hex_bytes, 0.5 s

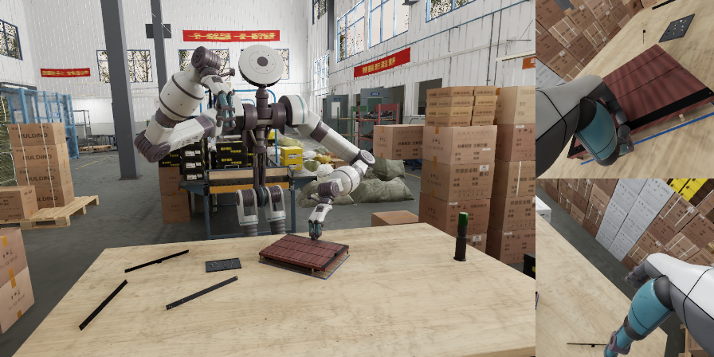R -152 24 1177, 0 100 0, 39 0 -92, 119, tips 21 -13 152, 30 130 154, 6 130 155. L 208 582 1473, -2 100 -10, 44 10 89, 0, tips 26 -43 133, 28 -66 135, 9 -56 78. Base. Camera 630, -1 19 98, 100 3 0

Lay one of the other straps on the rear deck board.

800800800800800800000800800800800800800800800800807804819800800800FFF7EE7F680680A8137FE800800800800800800
